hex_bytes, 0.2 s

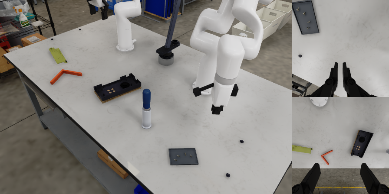R -241 456 1162, 0 100 0, 72 0 -70, 89. L 291 659 681, -1 100 0, 7 0 100, 11. Camera 818, 0 66 75, 100 0 0

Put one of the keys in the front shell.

8008008008008008000006147B09168067E9513E05
